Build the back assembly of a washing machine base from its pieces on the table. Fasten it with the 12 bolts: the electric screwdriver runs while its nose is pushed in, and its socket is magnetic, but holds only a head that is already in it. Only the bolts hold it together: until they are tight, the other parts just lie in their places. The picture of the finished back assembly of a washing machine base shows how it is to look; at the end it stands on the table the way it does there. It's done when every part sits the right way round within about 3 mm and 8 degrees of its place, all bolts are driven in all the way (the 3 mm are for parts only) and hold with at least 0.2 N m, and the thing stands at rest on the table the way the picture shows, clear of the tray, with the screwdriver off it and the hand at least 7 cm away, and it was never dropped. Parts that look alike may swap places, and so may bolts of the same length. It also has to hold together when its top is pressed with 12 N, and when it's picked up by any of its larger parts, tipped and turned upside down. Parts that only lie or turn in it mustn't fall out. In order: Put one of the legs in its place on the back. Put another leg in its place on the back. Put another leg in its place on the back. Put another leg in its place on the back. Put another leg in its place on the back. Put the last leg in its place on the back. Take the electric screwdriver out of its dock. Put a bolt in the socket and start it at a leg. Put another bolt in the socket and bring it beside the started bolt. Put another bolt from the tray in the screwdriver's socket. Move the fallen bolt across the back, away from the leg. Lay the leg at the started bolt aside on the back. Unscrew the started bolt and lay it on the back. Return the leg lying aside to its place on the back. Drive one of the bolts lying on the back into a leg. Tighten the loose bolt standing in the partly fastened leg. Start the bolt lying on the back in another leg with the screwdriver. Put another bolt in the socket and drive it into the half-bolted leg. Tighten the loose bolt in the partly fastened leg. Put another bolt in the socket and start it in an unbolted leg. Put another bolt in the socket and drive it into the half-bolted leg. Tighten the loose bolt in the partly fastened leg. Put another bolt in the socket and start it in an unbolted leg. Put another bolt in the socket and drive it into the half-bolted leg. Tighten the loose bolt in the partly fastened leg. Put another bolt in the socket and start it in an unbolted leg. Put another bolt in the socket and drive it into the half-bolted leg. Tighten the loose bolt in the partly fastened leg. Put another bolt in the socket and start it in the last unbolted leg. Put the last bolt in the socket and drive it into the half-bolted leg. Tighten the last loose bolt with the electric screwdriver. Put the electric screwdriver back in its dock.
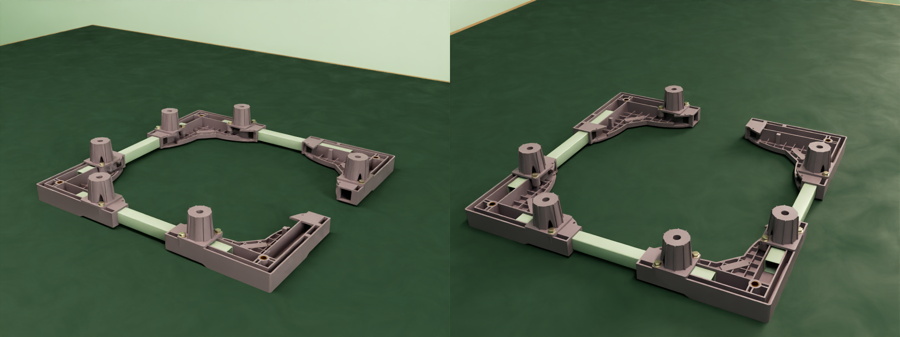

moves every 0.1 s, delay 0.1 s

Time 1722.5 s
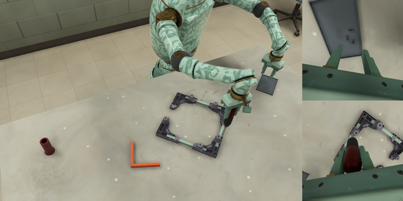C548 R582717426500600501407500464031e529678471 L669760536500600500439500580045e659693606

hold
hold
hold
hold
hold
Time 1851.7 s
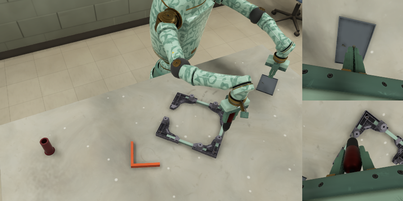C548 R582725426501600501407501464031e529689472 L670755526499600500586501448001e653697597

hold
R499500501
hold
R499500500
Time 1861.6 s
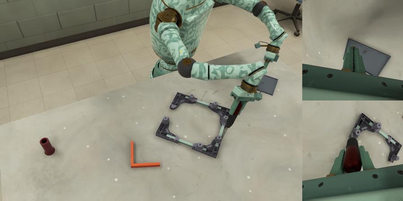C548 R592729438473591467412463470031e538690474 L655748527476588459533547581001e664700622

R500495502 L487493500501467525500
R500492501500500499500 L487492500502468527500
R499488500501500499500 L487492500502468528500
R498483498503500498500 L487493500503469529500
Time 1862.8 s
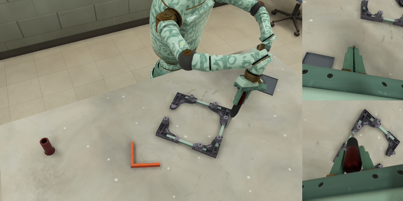C548 R595715444481596478412473462031e537677473 L638744520462561431412500548001e664706630

R516484530511493494500 L496502493499500500500
R516485531511493494500
R516486531510493494500
R516487532510493494500
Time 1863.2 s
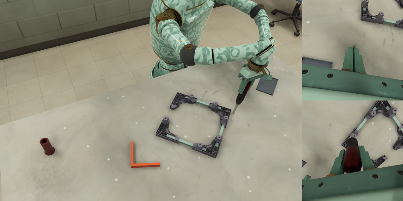C548 R602708457490599492415488449031e539672474 L636746517462561430412500548001e663708627

R516488532510492494500 L499499501
R516489531510492493500
R516490531510493493500
R516490530510493493500
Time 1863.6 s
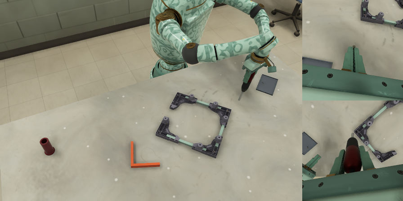C548 R609704470500600507421504439031e541671475 L636746517462561430412500548001e663708627

R516489530509493492500
R516490530509493491500
R515491530509493492500
R515493530509493492500
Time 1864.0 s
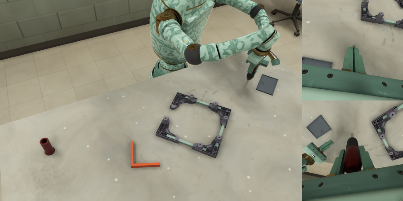C548 R616700483510597522429522433031e544673476 L636746517462561430412500548001e663708627

R515495529508493492500
R512500526506495493500
R510505522505496495500e507519503
R508509516503498497500
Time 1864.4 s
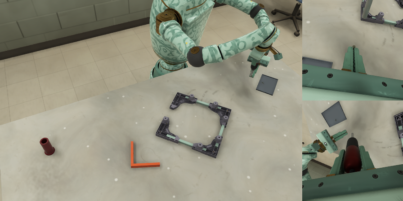C548 R623699496518592534439537430031e548677477 L636746517462561430412500548001e663708627

R506511510502499498500
R503508507
R501504504
hold
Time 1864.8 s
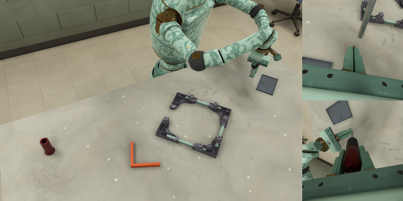C548 R626703501520591537442542430031e550684478 L636746517462561430412500548001e663708627

R499500501
hold
hold
R499498500
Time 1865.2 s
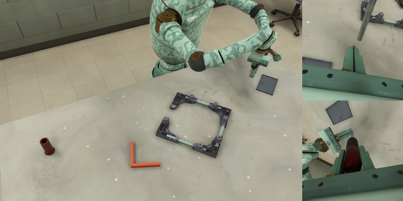C548 R626704501520591537442542430031e550684478 L636746517462561430412500548001e663708627

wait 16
R501500501
R502502501
R504503501
R504503501
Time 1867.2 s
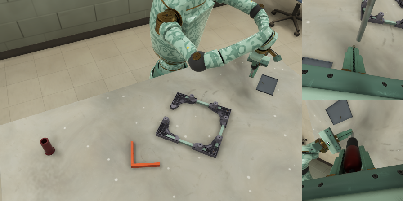C548 R626705501520591537442542430031e550685478 L636746517462561430412500548001e663708627

R502503502
R501503502
R500502502
R500502501
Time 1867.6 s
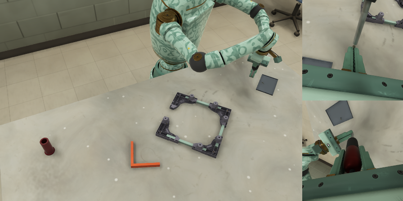C548 R628707502520591537442542430031e551686479 L636746517462561430412500548001e663708627

R500501501
R500501502
hold
hold
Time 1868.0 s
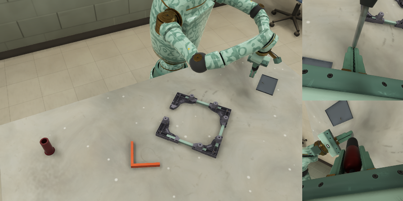C548 R628708502520591537442542430031e551687479 L636746517462561430412500548001e663708627

R499498501
R498499501501501500500
R498499500501504501500
R499499499502508503500
R501499500503515506500
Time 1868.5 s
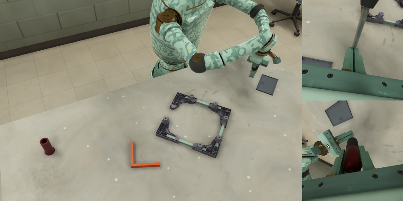C548 R628708502520590538440542432031e551687479 L636746517462561430412500548001e663708627

R501499501505521509500
R500499501506525510500
R499498502506526510500
R499498501506527510500
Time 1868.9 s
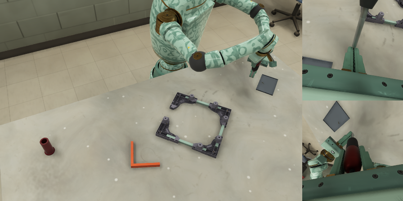C548 R628709502520590538418537456031e550684478 L636746517462560430412500548001e663708627

R499498501506527511500
R500498500506526511500
R500498500507527510500
R500498500506527510500
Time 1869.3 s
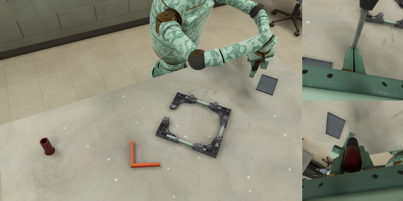C548 R628709503520591537403524496031e549681477 L636746517462561430412500548001e663708627

R499498500506526511500
R499498500506527511500
R499499500506527510500
R499498500506526510500
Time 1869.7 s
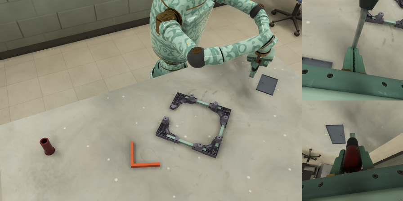C548 R629709503521590537407506537031e547677477 L636746517462561430412500548001e663708627

R499498500506526511500
R500498501506525510500
R499499501505523509500
R499499500504517507500
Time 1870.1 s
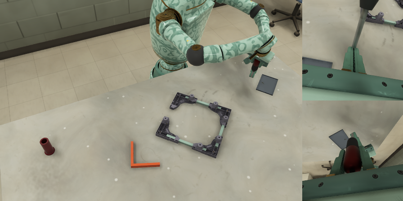C548 R629709502521590537430488570031e546674477 L636746517462561430412500548001e663708627

R499499500503512505500
hold
R499498501500501501500
hold
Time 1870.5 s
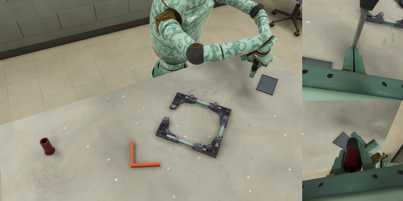C548 R629709502522591537445480581031e546673477 L636746517462561430412500548001e663708627

hold
R499499500
hold
hold
hold
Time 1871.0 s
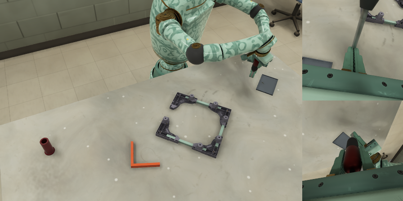C548 R629709502521591537445480581031e546673477 L636746517462561430412500548001e663708627

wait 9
L500499501500499500540
L500499501500499500540
L500499500500500500540
L499500500500500500511
hold
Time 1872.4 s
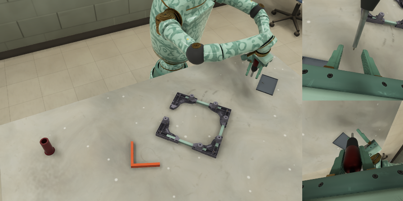C548 R629709502521591536445480581031e546672477 L636746517462561430412500548044e663708627

hold
hold
R499496500 L500498503
R498493499 L502495505
R496490495 L504492509500501499500
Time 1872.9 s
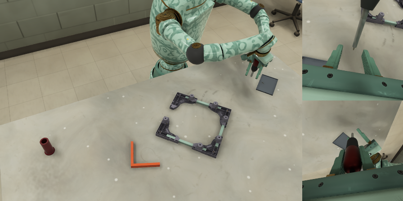C548 R629708502521591536445480581031e546672477 L636746517462561430412500547046e663708628

R492488489499498499500 L506490512500502498500
R485489483498495498500 L509492513500504494500
R479493477496491498500 L511495512501508489500
R474496472494489498500 L512500509501514483500
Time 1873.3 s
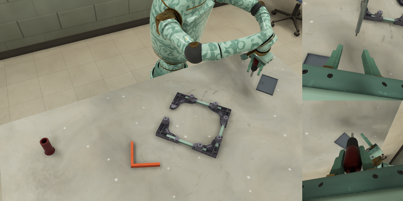C548 R625704498521591536442482580031e543671476 L640743522463562431414504550046e665705632

R472498469493487498500 L513506505502519477500
R470499468493486497500 L513510502502523474500
R470500467494485498500e477500495 L513511501503525474500
R470501467494485498500 L513512500504527475500
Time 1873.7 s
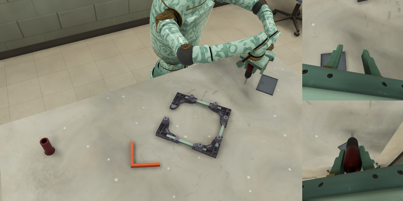C548 R613704484518594530428492569031e534671473 L646745524468575442435527571046e666701628

R470502468493486498500 L514512500505528476500
R470502468493486499500 L514512501505529477500
R470500468494485499500 L514510501506530478500
R471500468494485499500 L514510501507530480500
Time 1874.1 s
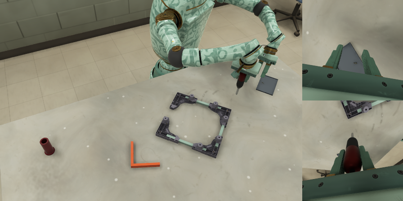C548 R600705470514596524414499551031e525672471 L652750524477589460483537591046e664698618

R470502467494485499500 L515511501508531482500
R469503468494485499500 L515511501509532484500
R470502468494485499500 L514511502510533485500
R470501469494485500500 L513509502510531488500
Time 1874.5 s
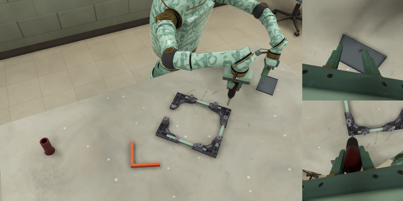C548 R587706455511598519405505530031e517674470 L659755524488597480537524590046e660696607

R469501469494485501500 L512508501510527490500
R468501469495485501500 L509506501508521492500
R469501469495485500500 L506504501505514495500
R470502469495485500500 L503502501503508498500
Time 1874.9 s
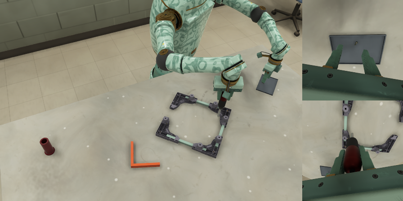C548 R574707441507599513400506507031e512676470 L664759525498600497572504569046e654696598

R471503469495485501500 L501500501501503499500
R471503468495485502500
R470502469495485502500
R472503472495486501500
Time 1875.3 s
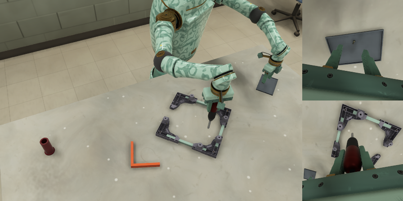C548 R561709427503600507401504483031e510678470 L665760525499600500577501563046e653696596

R477507476496489501500
R485510482497492501500
R491511489498495501500
R496509495
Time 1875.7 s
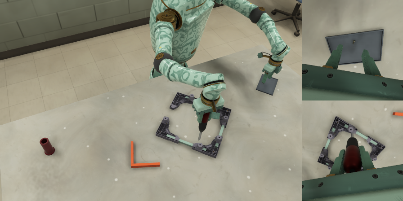C548 R551713416501600502406501466031e511681470 L665760525500600499577501564046e653696596

R498507499
R500503501
hold
R500498501500499500500
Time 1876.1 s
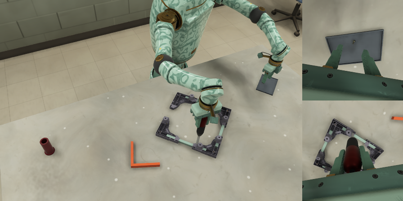C548 R550716414500600501406501465031e510683470 L665760525499600499577501564046e653696596

hold
hold
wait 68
L499500501500500500463
R500497501 L499502501500502500500
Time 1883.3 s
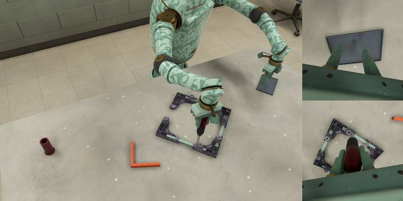C548 R550716414500600501407500464031e510683470 L665760525499600499577501564046e653696596

R500496501 L500504501500504500500
R502495501 L499506500500506500500
R504494500 L499507500500508500500
R504495499 L500508501500506500500
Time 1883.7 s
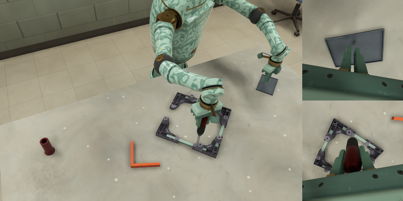C548 R550716414500600501407501464031e511682470 L665761524499600500581501559008e652697596

R504496500 L500509501500504500500
L499508500
L500507500
L500506501
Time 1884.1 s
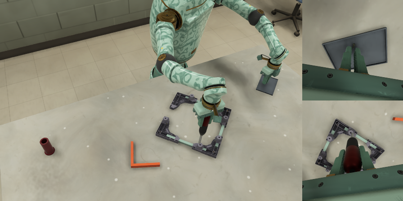C548 R552715414500600501407500464031e513681470 L665765524499600500584501554008e651700595

L499504501
L499502500
L500502500
hold
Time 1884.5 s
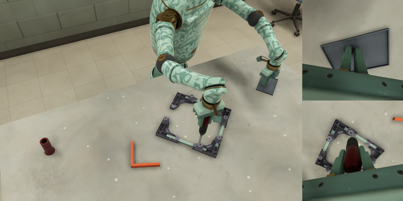C548 R552715414500600501407500464031e513682470 L665768524499600500584501554008e650701595

L500500501499500500492
hold
L500501501
hold
